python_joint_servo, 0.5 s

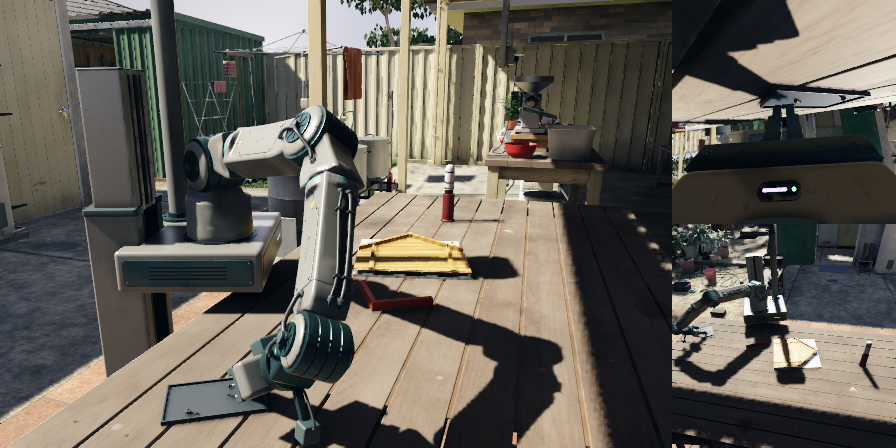R joints 47 75 -38 70 17 95 -31, 197 -435 26, -49 63 -60, -79 -61 0, 6. Torso joints 503. Base. Camera 339 -1122 451, -2 97 -25, 100 2 -1
arm.servo_j([0.815, 1.308, -0.656, 1.227, 0.299, 1.650, -0.547])
arm.gripper.move(0.006)
torso.move(0.503)
base.move(0.000, 0.000, 0.000)

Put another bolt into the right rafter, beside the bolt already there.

arm.servo_j([0.661, 1.123, -0.662, 1.475, 0.327, 1.553, -0.480])
arm.gripper.move(0.000)
